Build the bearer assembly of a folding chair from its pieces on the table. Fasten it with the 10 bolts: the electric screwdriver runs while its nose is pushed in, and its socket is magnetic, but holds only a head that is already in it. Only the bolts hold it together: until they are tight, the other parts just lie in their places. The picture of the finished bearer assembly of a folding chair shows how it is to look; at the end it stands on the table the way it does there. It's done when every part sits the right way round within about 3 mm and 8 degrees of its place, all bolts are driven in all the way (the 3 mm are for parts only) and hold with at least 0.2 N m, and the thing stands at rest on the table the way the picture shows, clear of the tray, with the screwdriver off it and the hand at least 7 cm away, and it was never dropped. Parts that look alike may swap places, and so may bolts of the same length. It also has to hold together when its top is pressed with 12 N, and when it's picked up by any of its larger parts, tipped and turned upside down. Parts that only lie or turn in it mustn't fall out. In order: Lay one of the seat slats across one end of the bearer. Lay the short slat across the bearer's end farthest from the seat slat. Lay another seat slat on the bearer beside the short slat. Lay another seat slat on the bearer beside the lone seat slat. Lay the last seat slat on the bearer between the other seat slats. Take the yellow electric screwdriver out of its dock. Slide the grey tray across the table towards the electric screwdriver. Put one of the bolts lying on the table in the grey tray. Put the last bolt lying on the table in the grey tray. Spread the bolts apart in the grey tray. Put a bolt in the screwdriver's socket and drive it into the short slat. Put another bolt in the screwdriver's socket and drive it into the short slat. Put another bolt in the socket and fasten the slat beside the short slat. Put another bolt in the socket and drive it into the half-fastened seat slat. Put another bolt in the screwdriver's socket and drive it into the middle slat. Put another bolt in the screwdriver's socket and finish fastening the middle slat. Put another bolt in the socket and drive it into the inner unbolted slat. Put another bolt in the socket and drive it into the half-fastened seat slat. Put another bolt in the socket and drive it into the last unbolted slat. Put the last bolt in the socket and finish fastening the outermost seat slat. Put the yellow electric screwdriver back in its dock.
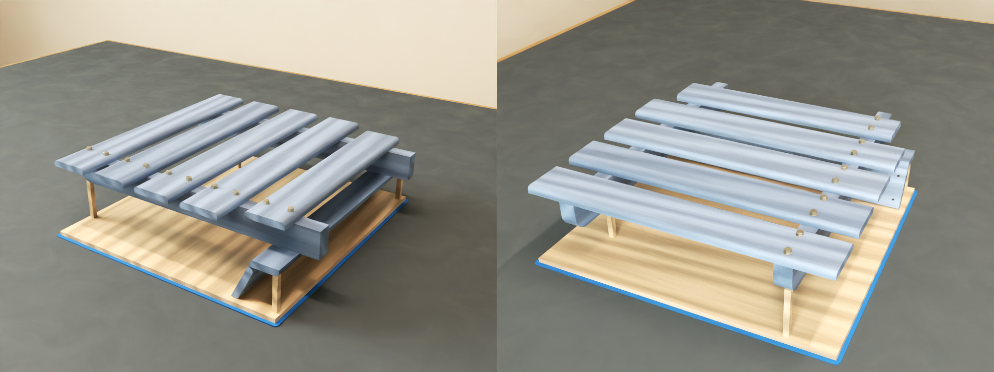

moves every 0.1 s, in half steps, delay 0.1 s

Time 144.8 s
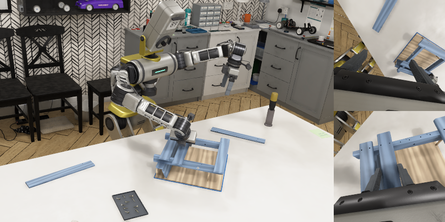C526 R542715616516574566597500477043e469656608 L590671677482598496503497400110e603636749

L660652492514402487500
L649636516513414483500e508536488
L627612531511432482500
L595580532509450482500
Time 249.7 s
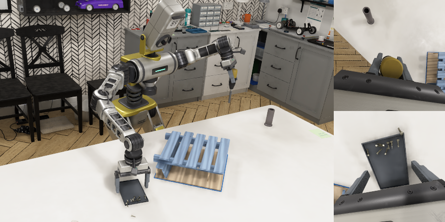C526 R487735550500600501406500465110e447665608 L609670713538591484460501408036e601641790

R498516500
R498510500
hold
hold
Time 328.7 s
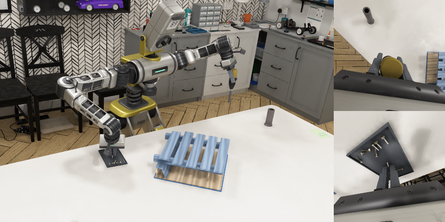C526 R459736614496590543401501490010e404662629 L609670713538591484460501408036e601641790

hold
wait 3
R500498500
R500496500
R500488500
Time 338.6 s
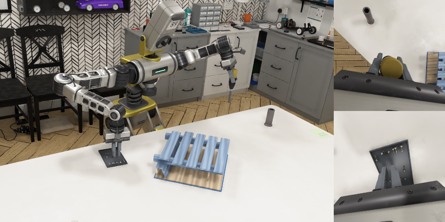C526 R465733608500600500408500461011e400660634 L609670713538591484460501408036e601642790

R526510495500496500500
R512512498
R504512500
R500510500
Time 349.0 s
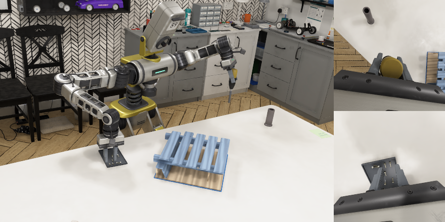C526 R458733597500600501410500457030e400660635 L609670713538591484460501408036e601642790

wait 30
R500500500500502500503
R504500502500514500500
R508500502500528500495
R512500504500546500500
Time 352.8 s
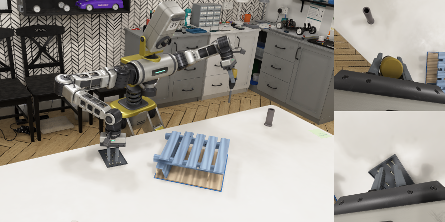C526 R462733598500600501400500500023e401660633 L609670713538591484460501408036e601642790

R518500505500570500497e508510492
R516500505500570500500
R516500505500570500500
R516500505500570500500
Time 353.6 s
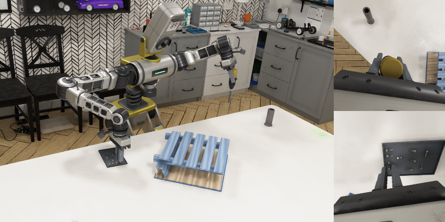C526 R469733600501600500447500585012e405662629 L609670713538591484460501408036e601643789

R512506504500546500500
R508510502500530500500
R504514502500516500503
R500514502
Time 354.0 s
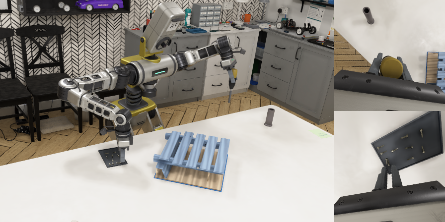C526 R472734601500600500480500598012e406663627 L609670713538591484460501408036e601643789

R500510500500500500492
hold
hold
hold
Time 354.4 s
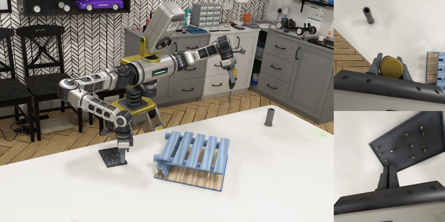C526 R472736601500600500482500598004e407663627 L609670713538591484460501408036e601643789

hold
hold
hold
hold
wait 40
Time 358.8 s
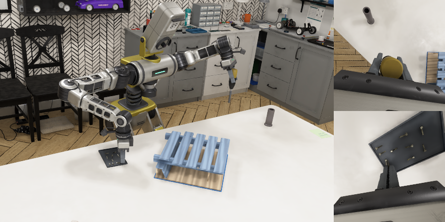C526 R472736601500600500482500598003e407663627 L609670713538591484460501408036e601643789

hold
hold
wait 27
R498504500500500500507
R498500500
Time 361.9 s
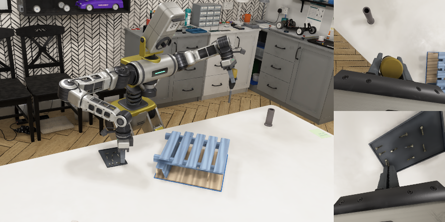C526 R472736601500600500482500598003e407663627 L609670713538591484460501408036e601643789

hold
R498498500
R498502500500502500500
R498504500
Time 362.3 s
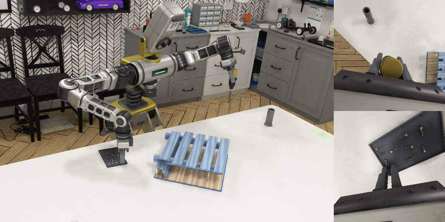C526 R471736601500600500482500598010e407663627 L609670713538591484460501408036e601643789

hold
hold
R500502500500500500503
hold
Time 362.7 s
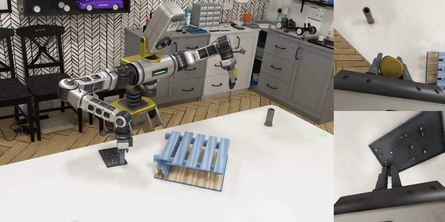C526 R471736601500600500483500599010e407663627 L609670713538591484460501408036e601643789

R500500500500500500495
hold
hold
R498500500500500500497
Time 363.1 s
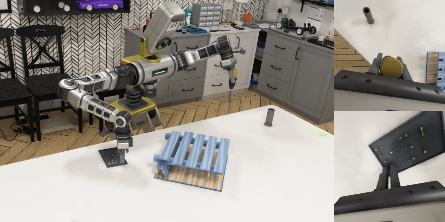C526 R471736601500600500483500599007e407663627 L609670713538591484460501408036e601643789

hold
hold
R500500500
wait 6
R502500506500494500500
R503500516500488500500
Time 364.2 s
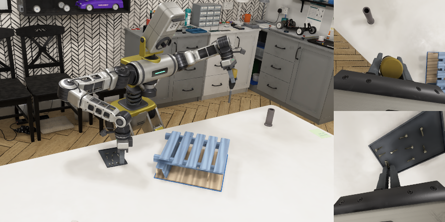C526 R471736601500600500483500599006e406663627 L609670713538591484460501408036e601643789

R501500524500482500500
R495500528500476500500
R493500526502476500500
R493500522502482500500
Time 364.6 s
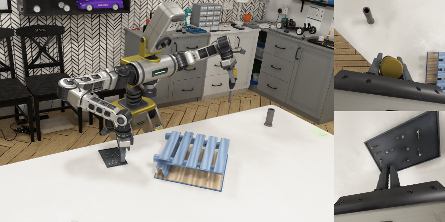C526 R471736605500600500471500596006e405662628 L609670713538591484460501408036e601643789

R495500516500488500500
R496500510500492500504
R498500504500494500500
hold
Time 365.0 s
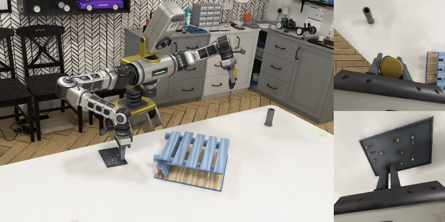C526 R470736609500600500462500592007e404662630 L609670713538591484460501408036e601643789

hold
hold
R500498500
R500496500
R500488500
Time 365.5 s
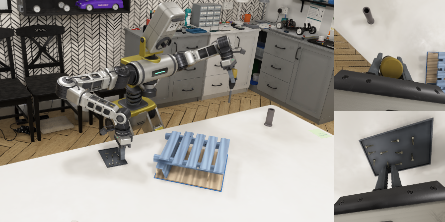C526 R470736609500600500460500592010e404662630 L609670713538591484460501408036e601643789

R500482500
R500484500
hold
hold
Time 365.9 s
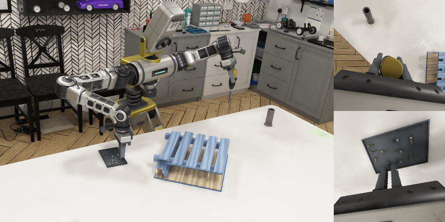C526 R470733609500600500460500592010e403661630 L609670713538591484460501408036e601643789

hold
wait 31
R498500494500510500500
R495500482500522500500
R493502470500534500500
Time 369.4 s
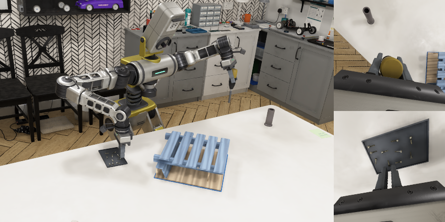C526 R470733608500600500464500593010e403661630 L609670713538591484460501408036e601643789

R491502462500544500500
R491504464500544498500
R491506472500534498500
R493508482500522500500
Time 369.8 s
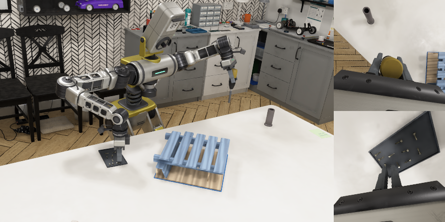C526 R468734601501600501493500600010e404661630 L609670713538591484460501408036e601643789

R498510490
R500510496
R500508500498500500497
R500506500
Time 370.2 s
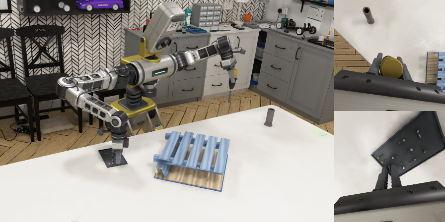C526 R467736599501600500500500600010e405662629 L609670713538591484460501408036e601643789

hold
hold
hold
hold
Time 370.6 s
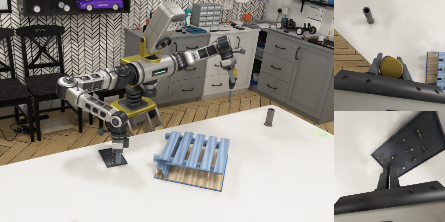C526 R467736599501600500500500600005e405662629 L609670713538591484460501408036e601643789

hold
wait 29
R500504500502500500505
R500502500
R500502500500500500500
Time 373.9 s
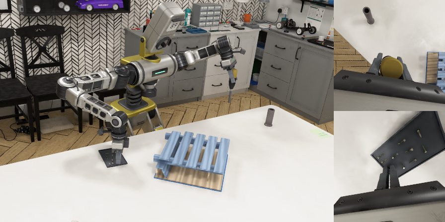C526 R467736599501600500500500600010e405662629 L609670713538591484460501408036e601643789

hold
hold
hold
R500502502500500500503
hold
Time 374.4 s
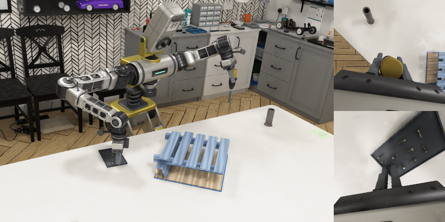C526 R468736599501600500500500600010e405662629 L609670713538591484460501408036e601643789

R500502500500500500497
hold
hold
hold
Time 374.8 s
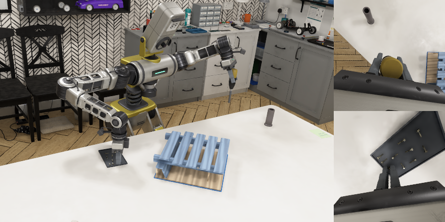C526 R468736599501600500500500600007e405662629 L609670713538591484460501408036e601643789

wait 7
R500500502500496500500
R500500502500488500500
R500500504500480500500
R500500506500474500500
R502500508500472500500
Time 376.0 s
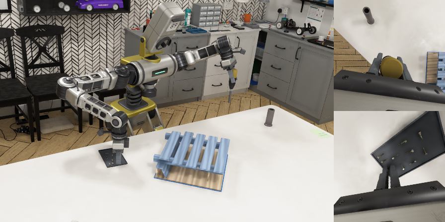C526 R468736599500600500495500600007e405662629 L609670713538591484460501408036e601643789

R502500506500472500500
R502500506500472500500
R500500506500472500500
R500500506500474500500
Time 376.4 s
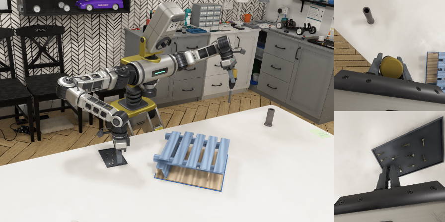C526 R468736601500600500474500597007e404662629 L609670713538591484460501408036e601643789

R500500504500480500500
R500500504500484500500
R500500502500488500500
R500500500500492500504
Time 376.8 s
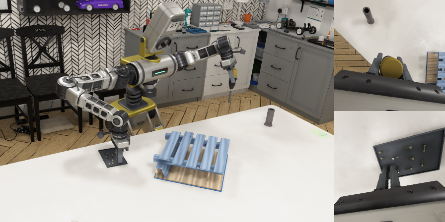C526 R468737602500600500457500590007e404661629 L609670713538591484460501408036e601643789

R500500500
hold
hold
hold
R500496500
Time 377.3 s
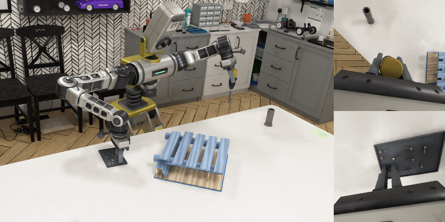C526 R468736602500600500454500589011e404661629 L609670713538591484460501408036e601643789

R500490500
R500482500
R500482500
R500488500
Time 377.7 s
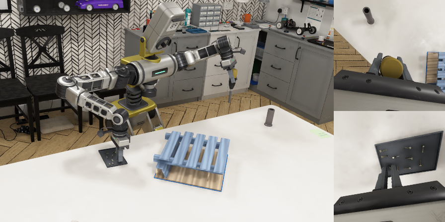C526 R468734602500600500454500589011e404661630 L609670713538591484460501408036e601643789

hold
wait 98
R500500500500500500505
R502496500500488500500 L490498490500502500500
R506490500500472500516 L477498475500504500500
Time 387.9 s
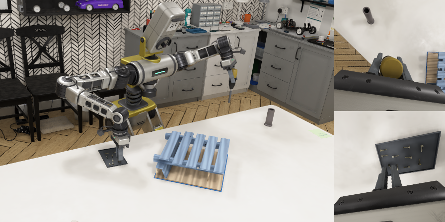C526 R468733602500600500454500589011e404661630 L609670713538591484460501408036e601643789

R512482502500450500500 L458498454500508500500
R516476501500428500513 L444498436500512500500
R520472501502414500500 L433500426500514500500
R520468501502408500513 L429500421500514500500e501460416
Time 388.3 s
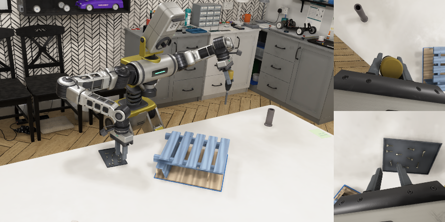C526 R470729602500600500426500568040e405661629 L601670704538591482455501411036e602638780

R520468501500404500500 L427498417500514500500
R520468503500402500513 L423496417498514500500
R522468503500402500500 L423498417498516500500e482468407
R522466501500404500514 L425498417500516500500
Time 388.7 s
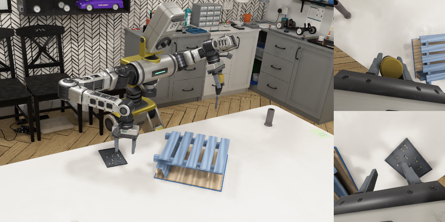C526 R475723602500600501400500505066e407662627 L585670687536591478446501416036e601631761

R522466501500404500500 L425498419500514500500
R522468501500402500513 L425500419498514502500
R522468499500402500500 L427498419498516500500e459484414
R522466501500404500510 L427498417500516500500
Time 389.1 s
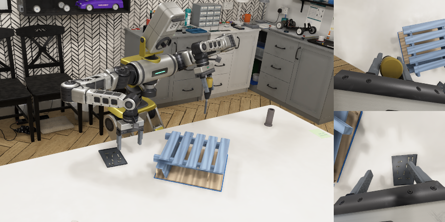C526 R479715603499600500422500438093e411664623 L569670669533591474437501422036e595626740

R520470501500410500500 L429498421500514500500
R518472501500418500505 L435498428498512500500
R516478501502434500500e516496489 L448496442498510500500
R512484502502452500500 L462496455498508500500
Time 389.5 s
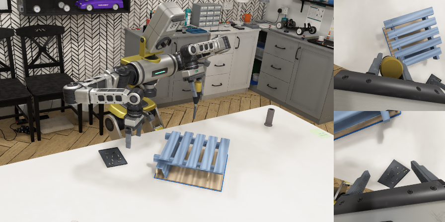C526 R484709603499600500476500403108e415665620 L554670653530591471430501429036e585624723

R508490500500468500500 L475496469498506500500
R504494500500480500500 L483498481500504500500
R502494500500488500500 L490498490
R502496500500492500500 L494498494500502500500
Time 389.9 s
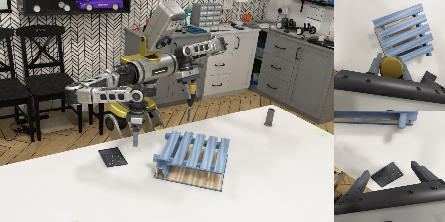C526 R486706603499600500502500400108e417664619 L548670646529591470427500432036e579624716

hold
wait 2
R500500502
hold
hold
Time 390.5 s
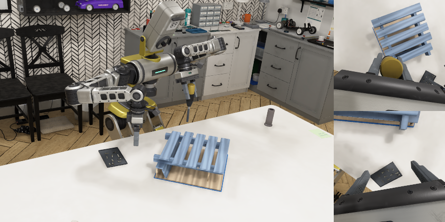C526 R486706603499600500507500400108e417664619 L547670644528591469426501433036e579624716

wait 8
R496500500 L496498498 B498500493
R482500501500504500500 L488498492500504500500 B492500477
R458500502500508500500 L469498483500510500500 B486500460
R440498504500512498500 L455496478500512500500 B482501449
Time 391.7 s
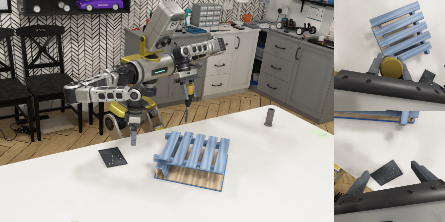C526 R484706603499600500505500400108e412664622 L545670644528591469425500434036e577624713

R450498506500510498500 L461498481500510500500 B482501448
L484498493498506500500 B486501458
R514500499500498500500 L510498504498498500500 B492500477
R544502490500492502500 L537498513500490500500
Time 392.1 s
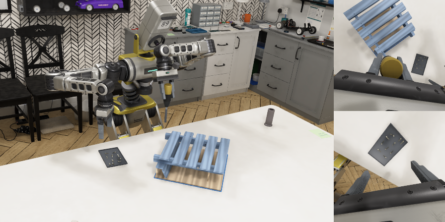C526 R449706613500600500483500402108e386661647 L518670639520591463412501453036e564624703

R556500486500488502500 L547500516500488500500
R546500490500490500500 L537500515500490500500
R524500495500494500500 L516498509
L504496504
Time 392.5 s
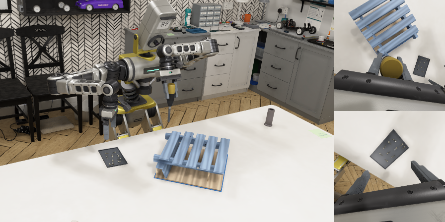C526 R456706612500600500488500401108e391664641 L523670641522591464414500449036e568624706

hold
R500500500
hold
hold
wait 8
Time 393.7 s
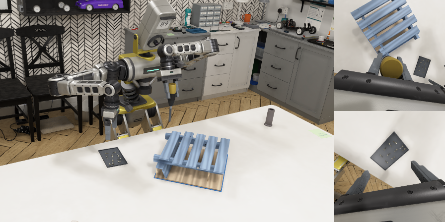C526 R457706612499600500489500401108e392664640 L524670642523591465415501448036e569624706

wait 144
R500502500500498500479
R506512496500488500500
R514528489500474500460
R519546483500456500460
R523558479500446500460
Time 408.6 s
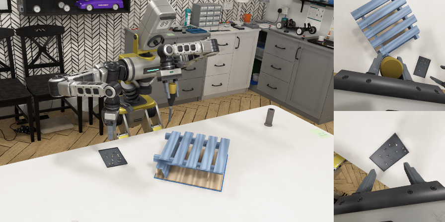C526 R458708611499600500495500400073e393665639 L524670642523591465415501448036e569624706

R523560481500450500468
R519556485500460500483
R512544490498474500500
R506532494498486500500
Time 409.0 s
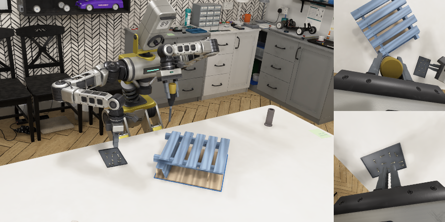C526 R463721607499600500533501406008e398669636 L524670642523591465415501448036e569624706

R502522498500494498500
R500514498
R500508500500500500500
R500506500
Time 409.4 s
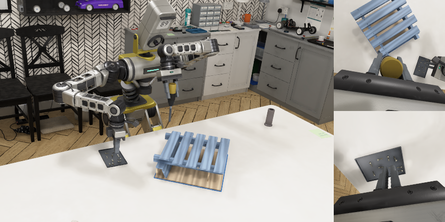C526 R464726606500600500540500408008e398671635 L524670642523591465415501448036e569624706

hold
hold
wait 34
R500502500
R502514502
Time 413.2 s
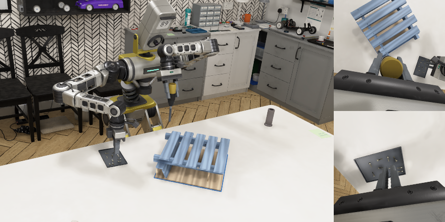C526 R464727606499600500539500408008e398671635 L524670642523591465415501448036e569624706

R506528504
R508534504
R508536504
R504530502
